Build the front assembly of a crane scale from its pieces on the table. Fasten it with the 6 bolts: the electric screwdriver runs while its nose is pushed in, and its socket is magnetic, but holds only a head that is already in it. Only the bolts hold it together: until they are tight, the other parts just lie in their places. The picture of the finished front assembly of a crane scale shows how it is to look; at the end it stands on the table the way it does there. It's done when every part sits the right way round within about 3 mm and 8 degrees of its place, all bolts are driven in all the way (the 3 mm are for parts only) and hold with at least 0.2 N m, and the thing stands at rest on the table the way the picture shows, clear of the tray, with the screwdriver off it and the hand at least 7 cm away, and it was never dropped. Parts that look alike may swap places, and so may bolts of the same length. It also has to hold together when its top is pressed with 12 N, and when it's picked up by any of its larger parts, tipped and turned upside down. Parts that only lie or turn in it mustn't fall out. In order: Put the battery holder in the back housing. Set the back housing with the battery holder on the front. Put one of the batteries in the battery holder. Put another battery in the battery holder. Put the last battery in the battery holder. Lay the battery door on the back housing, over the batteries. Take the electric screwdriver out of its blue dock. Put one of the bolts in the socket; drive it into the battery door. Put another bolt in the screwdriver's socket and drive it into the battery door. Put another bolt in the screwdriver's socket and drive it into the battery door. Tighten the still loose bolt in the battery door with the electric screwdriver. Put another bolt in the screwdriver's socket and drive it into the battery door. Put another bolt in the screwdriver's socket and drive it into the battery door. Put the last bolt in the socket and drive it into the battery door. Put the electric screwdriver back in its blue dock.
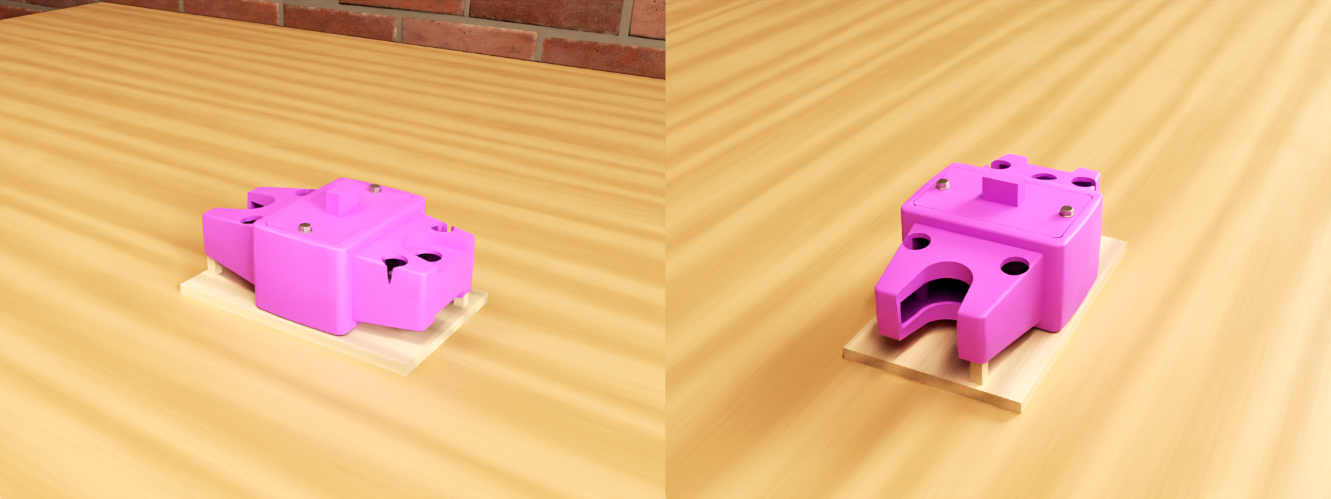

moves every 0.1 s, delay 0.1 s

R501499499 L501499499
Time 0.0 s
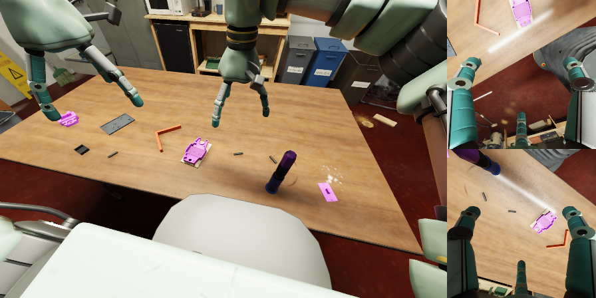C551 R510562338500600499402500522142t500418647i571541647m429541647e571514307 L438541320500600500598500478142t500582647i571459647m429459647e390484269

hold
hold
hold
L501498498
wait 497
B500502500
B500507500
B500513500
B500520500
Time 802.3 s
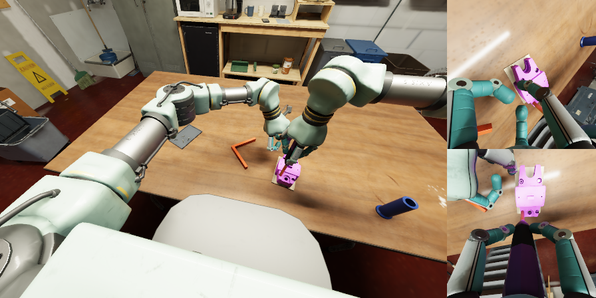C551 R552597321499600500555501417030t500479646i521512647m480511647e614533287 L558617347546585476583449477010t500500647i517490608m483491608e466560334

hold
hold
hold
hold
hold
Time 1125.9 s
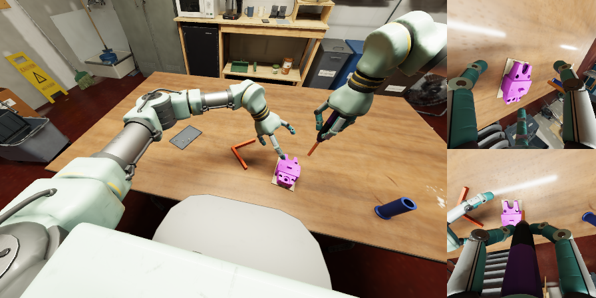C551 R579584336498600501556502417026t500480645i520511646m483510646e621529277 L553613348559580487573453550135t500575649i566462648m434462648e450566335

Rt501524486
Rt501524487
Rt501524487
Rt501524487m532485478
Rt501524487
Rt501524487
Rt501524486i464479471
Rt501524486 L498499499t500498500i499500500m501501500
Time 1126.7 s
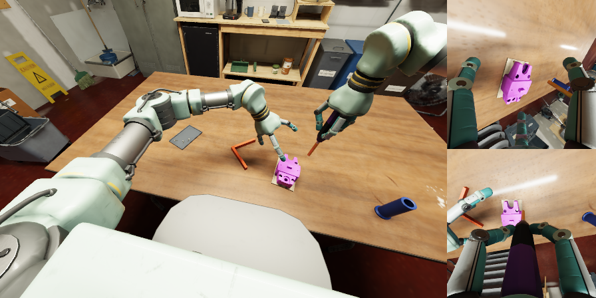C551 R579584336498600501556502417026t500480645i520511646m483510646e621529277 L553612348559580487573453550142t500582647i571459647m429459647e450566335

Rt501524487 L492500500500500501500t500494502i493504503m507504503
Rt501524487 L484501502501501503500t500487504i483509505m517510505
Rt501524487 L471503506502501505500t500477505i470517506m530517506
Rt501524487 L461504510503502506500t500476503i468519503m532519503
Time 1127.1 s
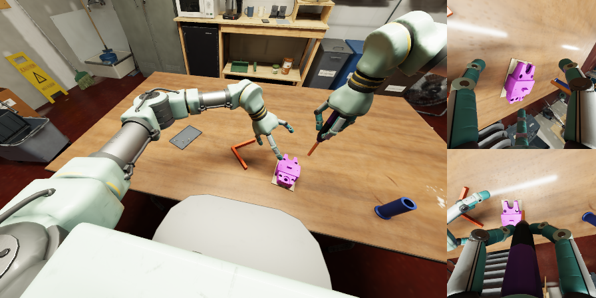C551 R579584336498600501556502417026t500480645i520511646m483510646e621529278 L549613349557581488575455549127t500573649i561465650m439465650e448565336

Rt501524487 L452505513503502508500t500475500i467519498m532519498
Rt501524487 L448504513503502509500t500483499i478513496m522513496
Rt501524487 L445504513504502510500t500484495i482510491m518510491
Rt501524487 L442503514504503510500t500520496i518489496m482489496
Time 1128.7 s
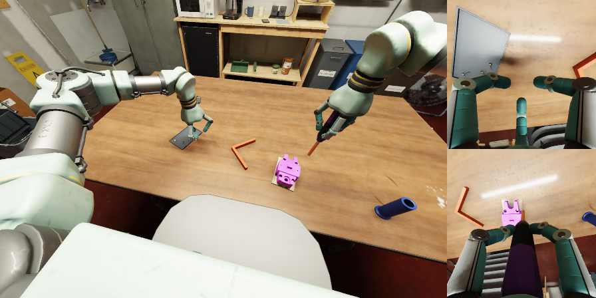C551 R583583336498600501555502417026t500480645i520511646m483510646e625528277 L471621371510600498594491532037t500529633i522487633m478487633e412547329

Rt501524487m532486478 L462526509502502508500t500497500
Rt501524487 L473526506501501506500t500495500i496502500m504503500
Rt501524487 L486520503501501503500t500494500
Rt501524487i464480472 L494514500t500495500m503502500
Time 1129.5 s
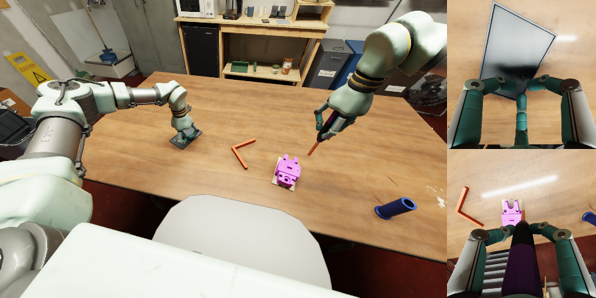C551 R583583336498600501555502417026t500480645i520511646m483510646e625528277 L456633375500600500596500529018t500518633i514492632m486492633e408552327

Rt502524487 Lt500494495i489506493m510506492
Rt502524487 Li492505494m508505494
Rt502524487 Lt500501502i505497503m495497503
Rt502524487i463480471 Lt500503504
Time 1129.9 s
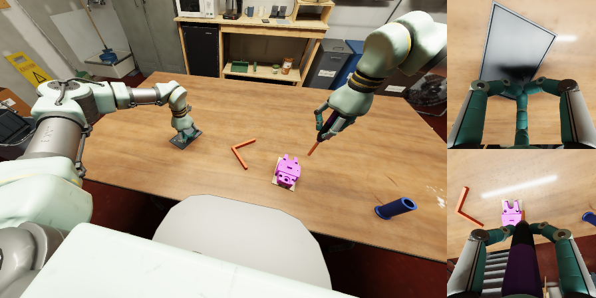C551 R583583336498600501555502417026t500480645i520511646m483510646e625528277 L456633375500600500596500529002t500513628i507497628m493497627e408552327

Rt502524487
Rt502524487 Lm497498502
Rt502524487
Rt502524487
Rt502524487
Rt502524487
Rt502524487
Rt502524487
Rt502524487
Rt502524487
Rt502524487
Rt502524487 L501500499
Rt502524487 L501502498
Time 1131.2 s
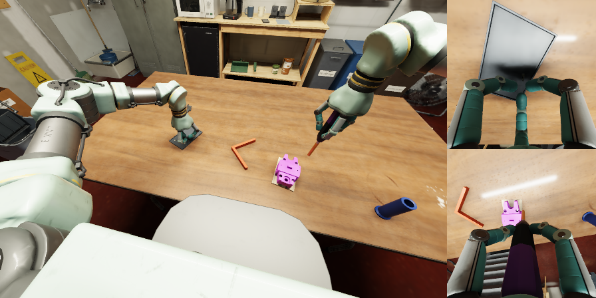C551 R583583336498600501555502417026t500480645i520511646m483510646e625528277 L456633375500600500596500529016t500516633i514492632m486492632e408552327

Rt502524487m531485479 L502504498
Rt502524487 L501505499
Rt502524487 L501505499500501500500
Rt502524487 L501505499
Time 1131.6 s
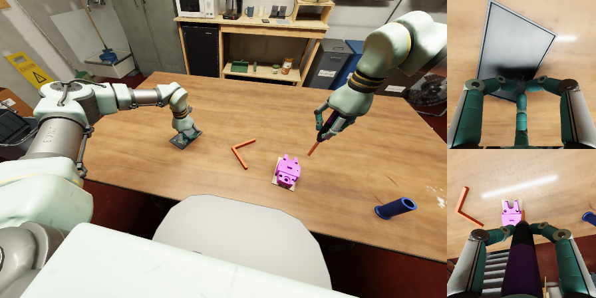C551 R583583336498600501555502417026t500480645i520511646m483510646e625528277 L457635375500600500596500530016t500516633i514492632m486492632e409553328

Rt502524487 L501505498
Rt502524487 L502505498
Rt502524487 L502504498
Rt502524487 L502504498
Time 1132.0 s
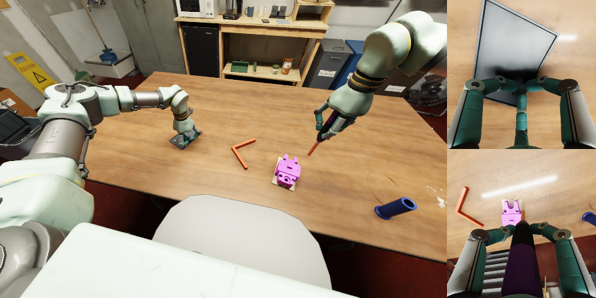C551 R583583336498600501555502417026t500480645i520511646m483510646e625528277 L457638375500600500596500529016t500516633i514492632m486492632e410554328

Rt502524487 L500503499
Rt502524487 L500498499
Rt502524487m531486479 L499498499
Rt502524487 Lt500501501
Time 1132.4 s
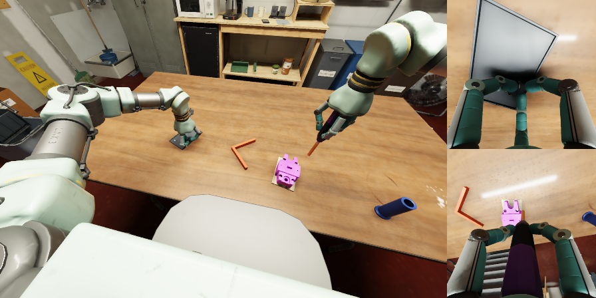C551 R583583336498600501555502417026t500480645i520511646m483510646e625528278 L458638375500600500596499529015t500515632i514492632m487492632e410555328

Rt502524487
Rt502524487
Rt502524487
Rt502524487
Rt502524487
Rt502524487
Rt502524487
Rt502524487 L499500498
Rt502524487 L499501498
Rt502524487 L499502499
Rt502524487 L499503499t500499500i499501500m501501500
Rt502524487 Li498501499m502501499
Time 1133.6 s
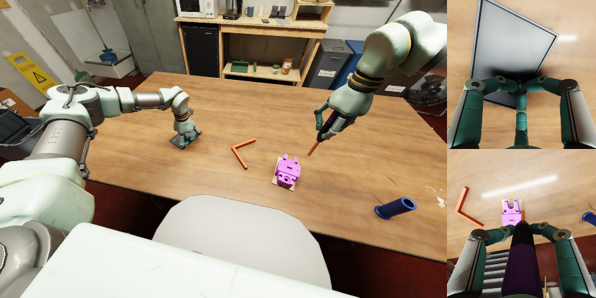C551 R583583336498600501555502417026t500480645i520511646m483510646e625528277 L458638375501600500596499529016t500516632i514492632m486492632e410555328

Rt502524487 Lt500497498i495503497m505503497
Rt502524487 Lt500495498i493504496m507504496
Rt502524487
Rt502523487 L500501498
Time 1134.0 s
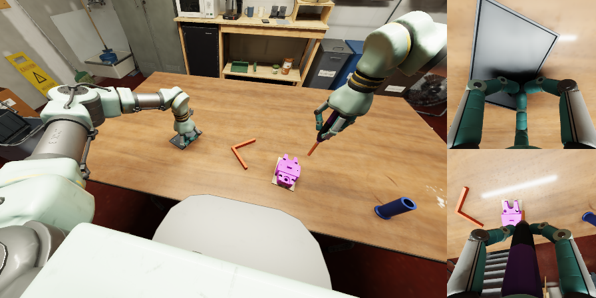C551 R583583336498600501555502417026t500480645i520511646m483510646e625528278 L458639375501600500596499529007t500512630i510494630m491495630e410556328

Rt502523487 L500501498t500499501i498501500m502501500
Rt502523487 Lt500499501i498501500
Rt502524487 L499502498
Rt502524487 Lt500498501i498501499m502501499
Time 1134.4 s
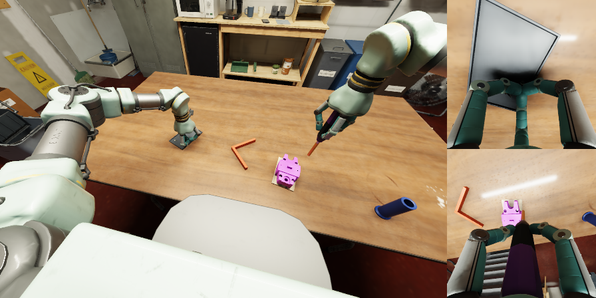C551 R583583336498600501555502417026t500480645i520511646m483510646e625528278 L458639375501600500596499529001t500509629i507496629m493496629e410556328

Rt502523487 Lt500499501m502501500
Rt502523487 Lt500498501i497501499m503502499
Rt502523487m531487479 L499503498t500498500i497502498
Rt502523487 Li496502498m503502498
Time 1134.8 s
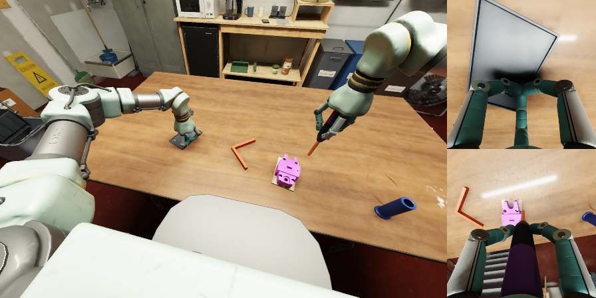C551 R583583336498600501555502417026t500480645i520511646m483510646e625528278 L458639375501600500596499529000t500509629i507496630m494496629e410556328

Rt502523487 Lm504502498
Rt502523487
Rt502523487 Lt500498500
Rt502523487 L498502498
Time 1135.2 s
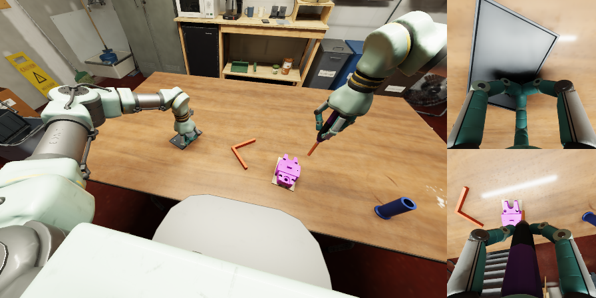C551 R583583336498600501555502417026t500480645i520511646m483510646e625528278 L458639375501600501596499529000t500509629i507496630m494496629e410556328

Rt502523487
Rt502523487
Rt502523487 L499503498
Rt502523487
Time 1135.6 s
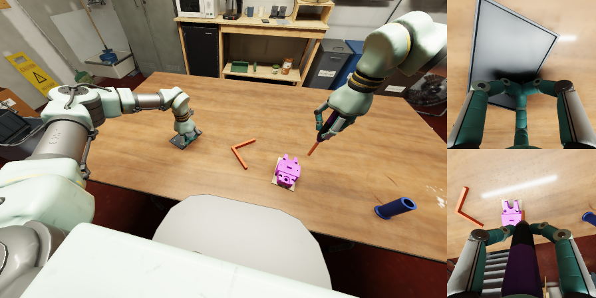C551 R583583336498600501555502417026t500480645i520511646m483510646e625528278 L458639375501600500596499529000t500509630i507496630m494496630e410556328

Rt502523487
Rt502523487
Rt502523488
Rt502523488
Rt502523488 Le502508500
Rt502523487
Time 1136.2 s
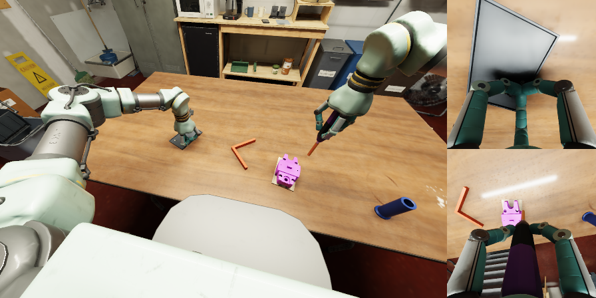C551 R583583336498600501555502417026t500480645i520511646m483510646e625528278 L458639375501600501596499529000t500509630i507496630m494496630e410556328

Rt502523487
Rt502523487
Rt502523487 L498502498
Rt502523487
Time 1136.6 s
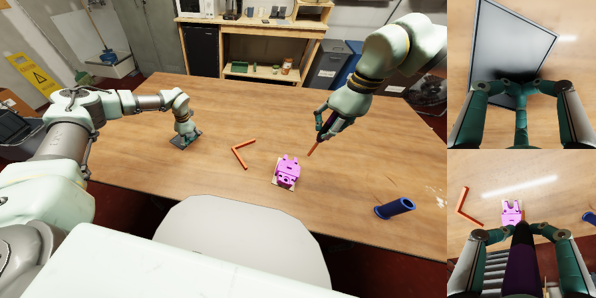C551 R583583336498600501555502417026t500480645i520511646m483510646e625529278 L458640375501600501596499529000t500508630i507496630m494496630e410557328

Rt502523487 L496501498
Rt502523487 L496500498
Rt502523487 L496500499t500497500
Rt502523488 L498499499m504503498
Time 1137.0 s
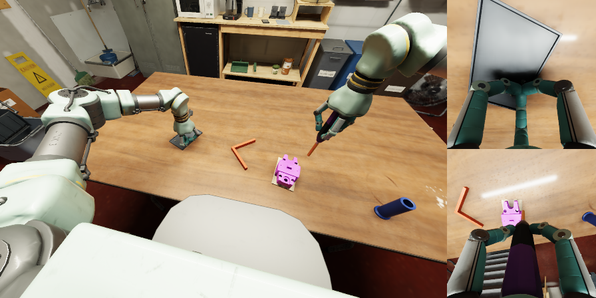C551 R583583336498600501555502417026t500480645i520511646m483510646e625528278 L457640375500600500596499529000t500508630i507496630m494496630e409557328

Rt502523488
Rt502523488m531487480 Lt500497499i496503497
Rt502523487i463479470 L500499499i495504497
Rt502523487
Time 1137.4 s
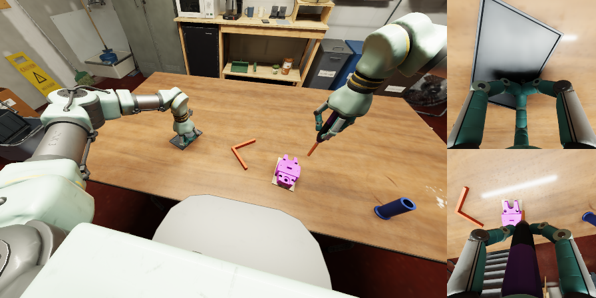C551 R583583336498600501555502417026t500480646i520511646m483510646e625528278 L457640375500600500596500529000t500508630i507495631m494496630e409557328

Rt502523488
Rt502523488i464479471 Lt500497499m505503497
Rt502523488
Rt502523488
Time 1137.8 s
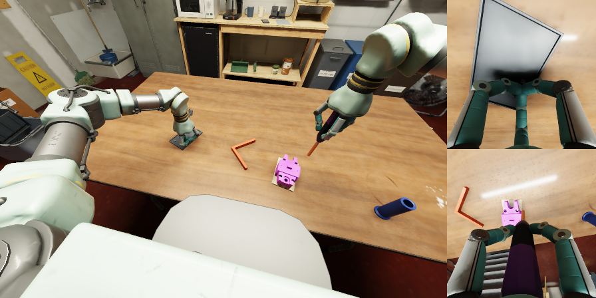C551 R583583336498600501555502417026t500480646i520511646m483510646e625528278 L457639375500600500596500529000t500508631i506496631m494497630e409557328

Rt502523488i463480471
Rt502523488
Rt502523488 L500498499
Rt502523488 L500495499
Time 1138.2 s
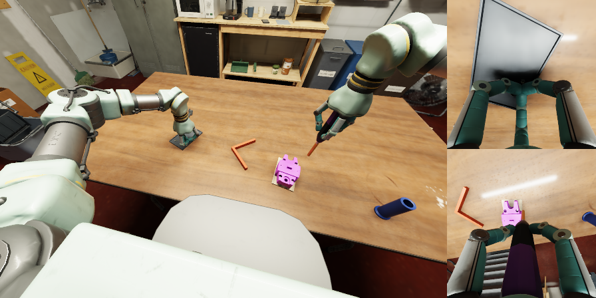C551 R583583336498600501555502417026t500480646i520511646m483510646e625528278 L457639375500600500596500529000t500507631i506496631m494497630e409557328

Rt502523488 L500490499t500497498
Rt502523488 L500485499i495503496
Rt502523488 L501484498t500496498
Rt502523488 L501486499
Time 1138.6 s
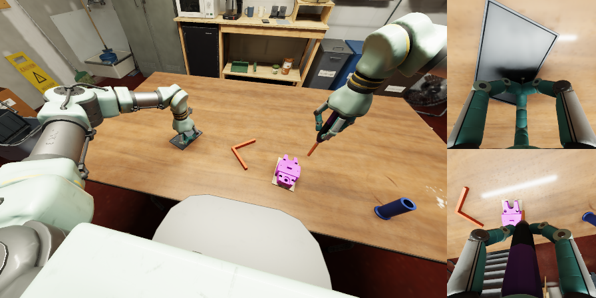C551 R583583336498600501555502417026t500480646i520511646m483510646e625528277 L457636375500600500596500529000t500507631i507496631m494497631e409555327

Rt502523488 L500490499
Rt502523488 Li494503496m505503497
Rt502523488
Rt502523488
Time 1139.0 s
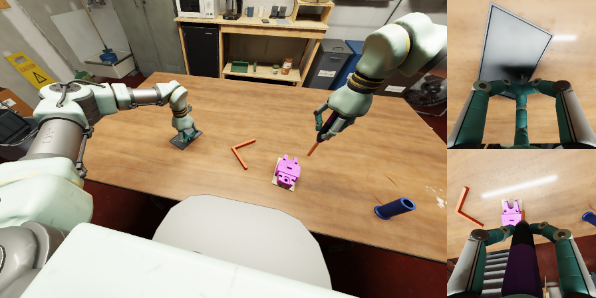C551 R583583336498600501555502417026t500480646i520511646m483510646e625528277 L457633375500600500596500529000t500507631i506496631m494496631e408553327

Rt502523488
Rt502523488
Rt502523488m530487480
Rt502523488
Rt502523488
Rt502523487
Rt502523487
Rt502523487
Rt502523487
Rt502523487
Rt502523488
Rt502523488
Rt502523487
Rt502523487
Rt502523487
Rt502523487 Lt500500499i498501498m502501498
Rt502523487 Lt500505501i504498500m496498501
Rt502523487 Lt500508501i507496501m492496501
Rt502523487 Lt500507501m493496501
Rt502523487 Lm495497501
Rt502523487
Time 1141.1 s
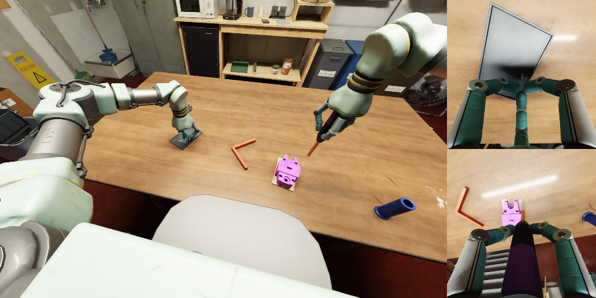C551 R583583336498600501555502417026t500480645i520511646m483510646e625528277 L457633375500600500596500529011t500514632i512493632m489493632e408553327

Rt502523488
Rt502523488
Rt502523487
Rt502523487
Rt502523487
Rt502523488
Rt502523488
Rt502523488
Rt502523488
Rt502523488
Rt502523488
Rt502523487
Rt502523487
Rt502523488
Rt502523488
Rt502523488
Rt502523488
Rt502523488
Rt502523488
Rt502523488
Rt502523488m530487481
Rt502523488 L500500499
Rt502523488 L500503499500501500500
Rt502523487i463480470 L500505499500502500500
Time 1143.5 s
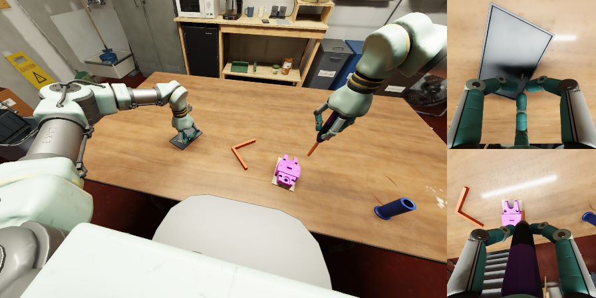C551 R583583336498600501555502417026t500480646i520511646m483510646e625528277 L457634375500600500596500529015t500516632i513492632m487492632e408554327

Rt502523487 L500506499
Rt502523487 L501505499
Rt502523488 L501505498501501500500
Rt502523488 L501504499501502500500
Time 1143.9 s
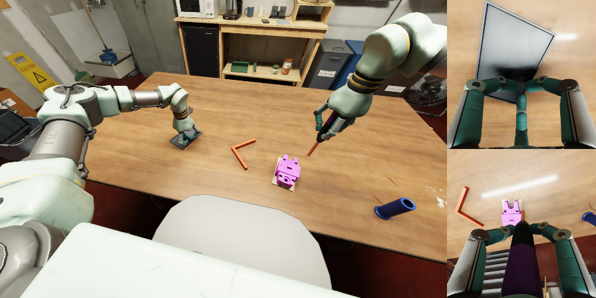C551 R583583336498600501555502417026t500480645i520511646m483510646e625528277 L457636375500600500596500527015t500516632i513492632m487492632e409555328

Rt502523488 L500505499
Rt502523488 L500504499
Rt502523488 L500505498
Rt502523488 L499504499
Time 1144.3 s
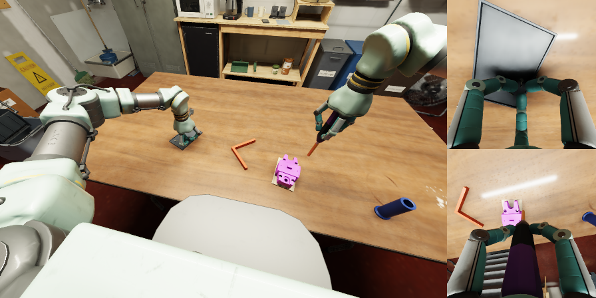C551 R583583336498600501555502417026t500480646i520511646m483510646e625528277 L457638375500600501597500525015t500516632i513492632m487492632e409556328

Rt502523488i463480471 L499505499
Rt502523488 L500498499t500501501
Rt502523488
Rt502523487 Lt500502502
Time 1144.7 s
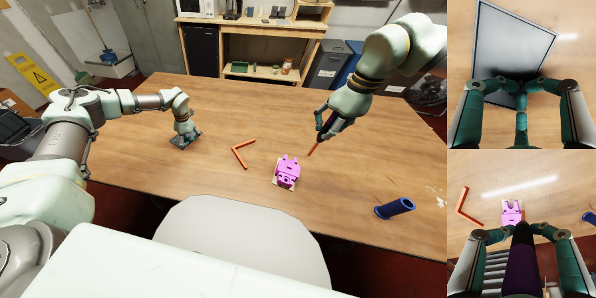C551 R583583336498600501555502417026t500480646i520511646m483510646e625528278 L457639375500600501597499525015t500515632i513492632m487492632e409557328

Rt502523487 L499499499t500501501
Rt502523487
Rt502523488
Rt502523488 Lt500501501
Rt502523488
Rt502523487
Rt502523487
Rt502523488 L499500499
Rt502523488 L499501499
Rt502523488 L499502499
Rt502523487 Lt500500501i499500500m501500500
Rt502523487 Lt500498499i496502498m503502498
Rt502523488 L499502499t500497499i495503497m505503497
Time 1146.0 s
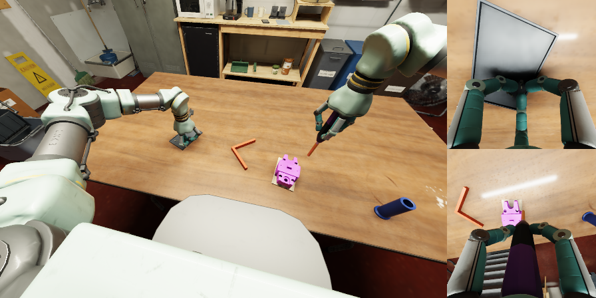C551 R583583336498600501555502417026t500480646i520511646m483510646e625528278 L457639375501600501597499525015t500516632i513492632m487492632e409557328

Rt502523488 Lt500496498i494504496m506504496
Rt502523488 Lt500496499i495503497m505503497
Rt502523488 L499501499
Rt502523488 L500501499t500499501i499500501m501500501
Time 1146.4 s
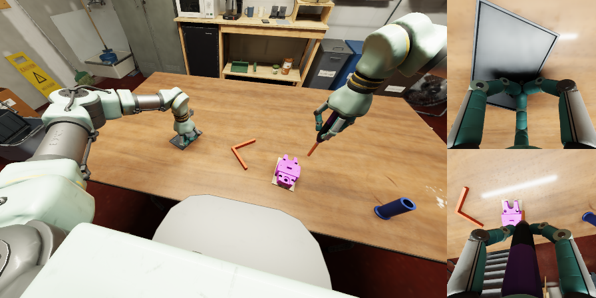C551 R583583336498600501555502417026t500480646i520511646m483510646e625528278 L457640375500600501597499525003t500511629i508496629m492496629e409557328

Rt502523488 L500501499t500498500i497501499m503501499
Rt502523487 Li498501500m502501500
Rt502523487 L500502498t500498500i498501500m503502499
Rt502523488 Lm502501500
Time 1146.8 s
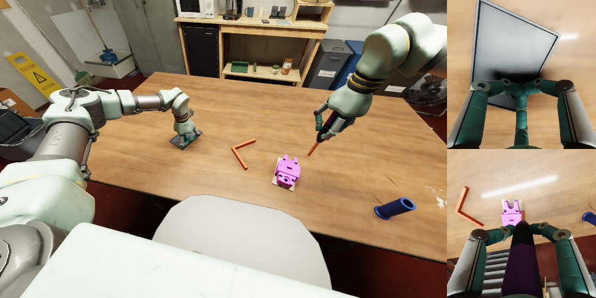C551 R583583336498600501555502417026t500480646i520511646m483510646e625528278 L457640375500600501597499525000t500509630i506496628m493496629e410557328

Rt502523488 Lt500500501i499500501m501500500
Rt502523488 Lt500499500i498501500m502501499
Rt502523488
Rt502523488 Lt500498500i497502500m504502499
Rt502523488 Li497502499m504502498
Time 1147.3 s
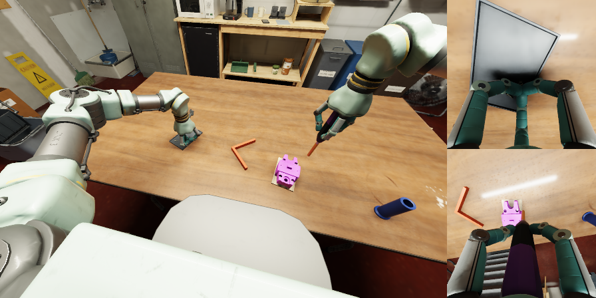C551 R583583336498600501555502417026t500480646i520511646m483510646e625528278 L457640376500600501597499525000t500509630i506496629m493497630e410557328

Rt502523488
Rt502523488 Lt500497499i496502499m504502498
Rt502523488
Rt502523488
Rt502523488
Rt502523488
Rt502523488
Rt502523488
Rt502523488
Rt502523488
Rt502523488 Lm505502498
Rt502523488
Rt502523488
Rt502523488
Rt502523488
Rt502523488i464479471 L499502498
Rt502523488 L499501498
Rt502523488 L499500498
